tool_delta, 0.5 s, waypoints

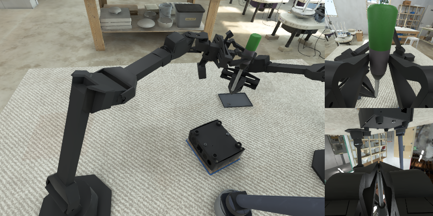R 294 455 530, -53 4 -85, 85 -1 -53, 2. L 287 297 522, 98 18 -4, -3 0 -100, 32. Camera 625, 3 73 68, 100 -5 0

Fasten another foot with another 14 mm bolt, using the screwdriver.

R499500503501500500499 L500500500500500500496
